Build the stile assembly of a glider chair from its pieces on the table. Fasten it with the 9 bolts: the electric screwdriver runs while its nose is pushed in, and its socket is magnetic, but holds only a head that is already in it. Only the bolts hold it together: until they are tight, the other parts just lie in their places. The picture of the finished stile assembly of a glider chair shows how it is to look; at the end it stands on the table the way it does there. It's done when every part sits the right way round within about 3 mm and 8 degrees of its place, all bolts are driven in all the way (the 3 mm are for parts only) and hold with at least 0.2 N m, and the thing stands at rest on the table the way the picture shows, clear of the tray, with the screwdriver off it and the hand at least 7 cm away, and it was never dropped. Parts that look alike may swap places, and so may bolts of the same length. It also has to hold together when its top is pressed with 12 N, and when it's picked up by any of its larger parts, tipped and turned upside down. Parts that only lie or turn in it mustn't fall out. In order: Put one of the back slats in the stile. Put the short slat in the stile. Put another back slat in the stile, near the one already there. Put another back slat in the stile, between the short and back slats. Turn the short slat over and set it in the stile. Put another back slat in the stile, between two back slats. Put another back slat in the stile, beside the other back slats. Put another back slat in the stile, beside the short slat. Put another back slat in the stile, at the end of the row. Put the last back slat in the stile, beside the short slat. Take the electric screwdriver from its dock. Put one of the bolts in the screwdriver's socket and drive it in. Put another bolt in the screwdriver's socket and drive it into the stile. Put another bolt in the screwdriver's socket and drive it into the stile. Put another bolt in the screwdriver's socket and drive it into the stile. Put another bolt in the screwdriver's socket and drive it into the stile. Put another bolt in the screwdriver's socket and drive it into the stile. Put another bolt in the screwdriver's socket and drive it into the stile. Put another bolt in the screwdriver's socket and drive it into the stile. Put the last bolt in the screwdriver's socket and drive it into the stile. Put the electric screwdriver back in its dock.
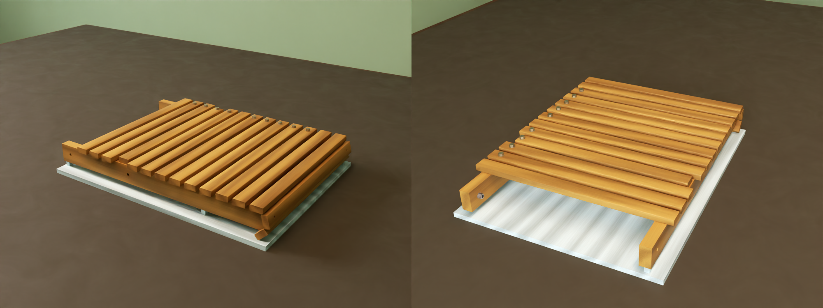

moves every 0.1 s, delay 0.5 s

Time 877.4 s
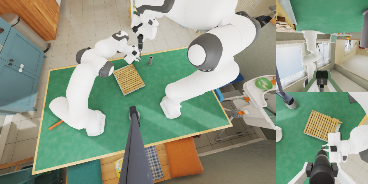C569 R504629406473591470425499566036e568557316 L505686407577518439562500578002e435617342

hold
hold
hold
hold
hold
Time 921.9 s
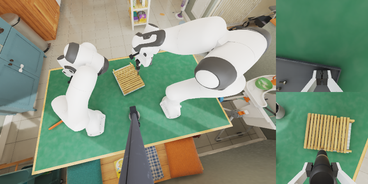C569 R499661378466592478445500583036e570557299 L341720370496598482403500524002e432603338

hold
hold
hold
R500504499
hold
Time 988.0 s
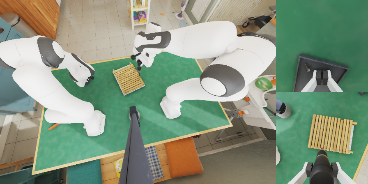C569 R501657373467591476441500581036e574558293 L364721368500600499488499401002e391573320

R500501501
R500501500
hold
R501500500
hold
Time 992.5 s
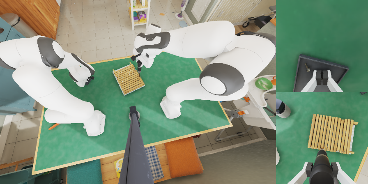C569 R502659373467591476441500581036e573558294 L364721368500600499488499401002e391573320

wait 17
R500498501
R500497501
hold
hold
R500500501
R500501500
hold
hold
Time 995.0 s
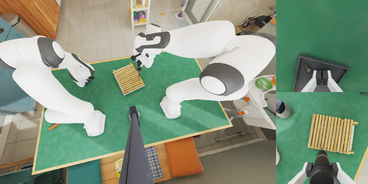C569 R501658373467591476441500581036e573558294 L364721368500600499488499401002e391573320

hold
hold
hold
hold
hold
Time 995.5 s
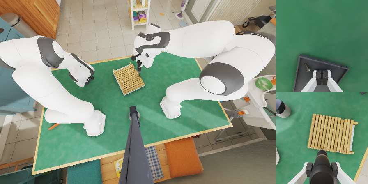C569 R501659373467591476441500581036e573558294 L364721368500600499488499401002e391573320

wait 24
R500500501
R500502501
R501502500
R501503500
hold
R500503500
hold
hold
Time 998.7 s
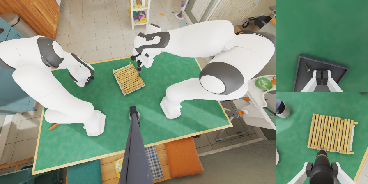C569 R501659373467591476441500581036e573558294 L364721368500600499488499401002e391573320

hold
hold
R501503500
hold
hold
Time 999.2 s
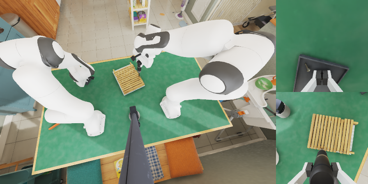C569 R501659373467591476441500581036e573558295 L364721368500600499488499401002e391573320

hold
R500503499
hold
hold
hold
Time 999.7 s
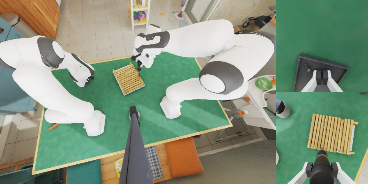C569 R501660373467591475441500581036e573558295 L364721368500600499488499401002e391573320

hold
hold
R501503500
hold
hold
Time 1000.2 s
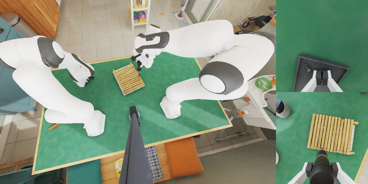C569 R501660373467591476441500581036e573558295 L364721368500600500488499401002e391573320

R500502500
hold
hold
R501503500
R501504500
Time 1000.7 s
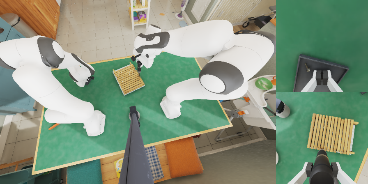C569 R501660373467591476441500581036e573558295 L364721368500600499488499401002e391573320

hold
hold
hold
R500503500
hold
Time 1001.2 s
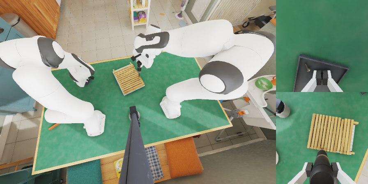C569 R501660373467591476441500581036e573557295 L364721368500600500488499401002e391573320

hold
R501503500
hold
hold
R500503499
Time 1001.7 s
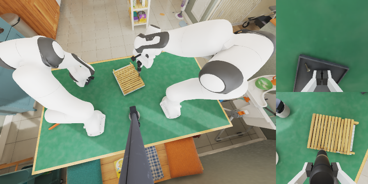C569 R501660373467591476441500581036e573557296 L364721368500600499488499401002e391573320

hold
R501503500
R501503500
R501504500
hold
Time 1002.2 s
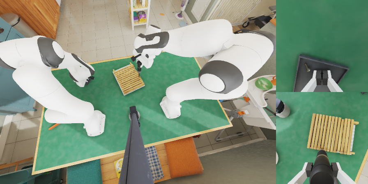C569 R501661373467591476441500581036e573557296 L364721368500600500488499401002e391573320

hold
hold
hold
hold
hold
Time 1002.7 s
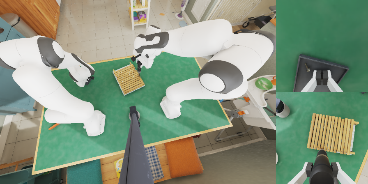C569 R501661373467591476441500581036e573557296 L364721368500600499488499401002e391573320

R500501500
R500498500
R501497500
R501498500
hold
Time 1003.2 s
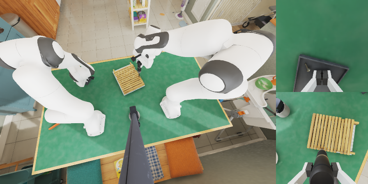C569 R501661373467591476441500581036e573557296 L364721368500600500488499401002e391573320

R500500500
R500502500
R500504500
R501506500
R501505500
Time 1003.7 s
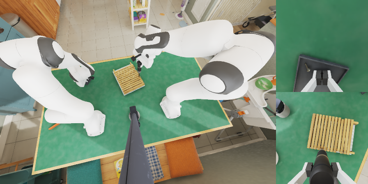C569 R501660373467591476441500581036e573557295 L364721368500600499488499401002e391573320

hold
R500502500501500499500
R500500499501498499500
R500498500501497499500
R501498500e497501497
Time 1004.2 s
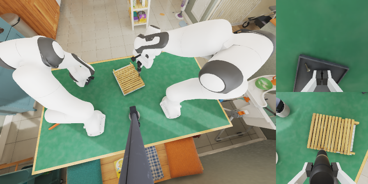C569 R501661373467591475440500580036e573557296 L364721368500600499488499401002e391573320

R501498500501498499500
hold
hold
hold
hold
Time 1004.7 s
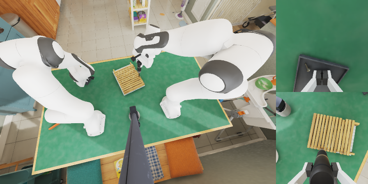C569 R501660373468591475438500579036e572557296 L364721368500600499488499401002e391573320

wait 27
R500497500
R501496500
R501495500
R501495501
hold
hold
R500499500500500501500
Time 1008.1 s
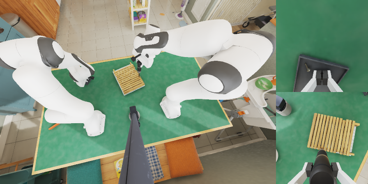C569 R501660373468591475437500578036e572558295 L364721368500600499488499401002e391573320

hold
hold
hold
hold
hold
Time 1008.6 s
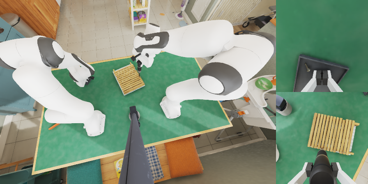C569 R502659373469592475437500578036e572558294 L364721368500600499488499401002e391573320

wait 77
L500495500
L500488500
L501482501500499500500
L504479501499498499500
L510480503498495498500
L517484505496491497500
L524490506494488495500
L529494508493485494500
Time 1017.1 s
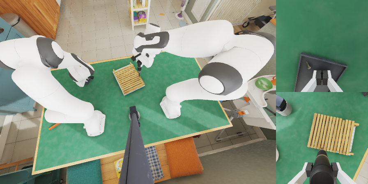C569 R502659373468592475437500578036e573558294 L364717368500600500488500401002e392571316

L531495508492484494500
L532495509492484494500
L532495509492484494500
L532495509492484494500
L531495509491485495500
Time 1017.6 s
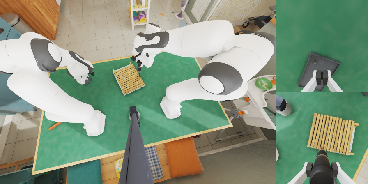C569 R501659373468592475437500578036e572558294 L372709370506600493504493400002e396567311

L532495509491485495500
L532495509490485495500e510504507
L532495509490485496500
L532495509489485496500
L532495509489485496500
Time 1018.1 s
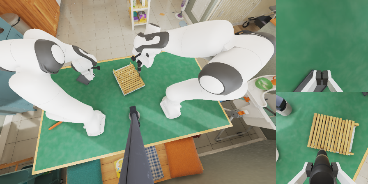C569 R502659373468592475437500578036e573558294 L389707375520596482533476408002e400567312

L532494509489485497500
L532494509488486497500
L531495509487486497500
L531495510487486498500
L532495509487487498500
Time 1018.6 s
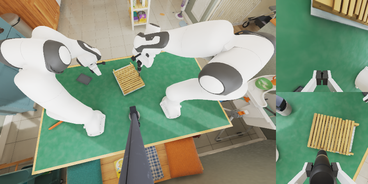C569 R501659373468592475437500578036e573558294 L407704380533590471554457428002e404570316

L532495509487487498500
L532495508486487499500
L532495509486488499500
L531494509486488499500
L531495509485489499500
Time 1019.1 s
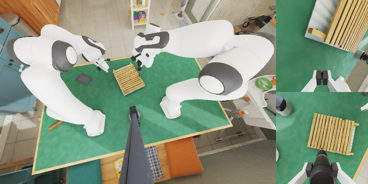C569 R501659373468592475437500578036e573558294 L424701385545581462568441456002e407574321

L532494509485489500500
L531495509484489500500
L531494509484490500500
L531495508484491500500e509515512
L532494509484491500500
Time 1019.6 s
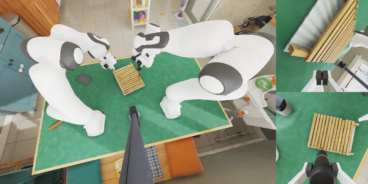C569 R501659373468592475437500578036e573558294 L441698389556569454574433490002e411580327

L532495509484491501500
R500494500 L532495509483491501500
R500487500 L532495509483492501500
R500479501 L531495509483493501500
R500473502 L532495509482493501500
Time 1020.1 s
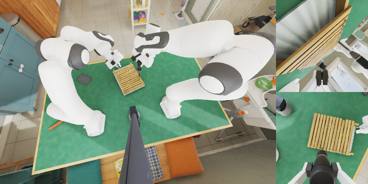C569 R502659373468592475437500578036e573558294 L458695394564555446574437524002e415587333

R501469509 L531495510482493501500
R501470517 L531495510482494501500
R502471527 L531494510482495502500
R502471537 L532494509482495502500
R502471543 L531495509482496502500
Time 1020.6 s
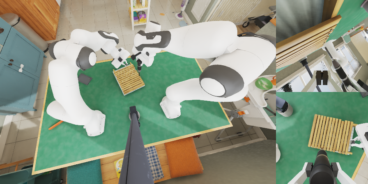C569 R501653373469592475437500578036e574558291 L475692399571539441570452553002e418597340

R502470545 L530496509482496501500
R502472542 L527496508484496501500
R502475537 L523496507487497501500
R502487528 L517497505490498501500
R501501519 L511498503493498500500
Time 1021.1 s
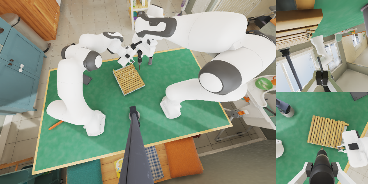C569 R502637386469592475437500578036e572557299 L492689404575522438566477572002e421610345

R501511510 L506498502
R501512504 L502500501499499500500
R500508500 L500500500
R500503500
R500500500500500499500
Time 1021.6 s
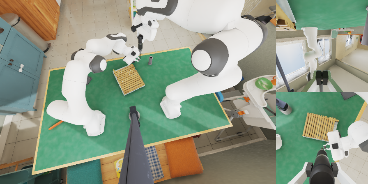C569 R503626405469592475437500578036e570557312 L504687407578508437563498578002e423620347

hold
hold
hold
hold
hold
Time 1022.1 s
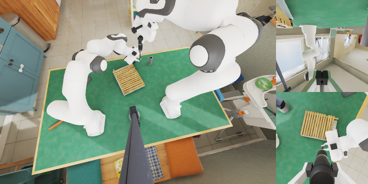C569 R503631407468592475437500578036e570557314 L505687408578507438562500579002e423620347

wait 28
R500500500
R500502500
R499504500
R499504500
R500503500
R500502500
R500503500 L500499500
R500503500
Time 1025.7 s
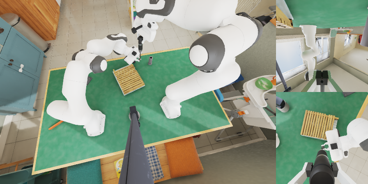C569 R503632407469592475437500578036e570557314 L505687408578507438562500579002e423620347

R501503500
R501504500
R500505500
R500504500
R500504500
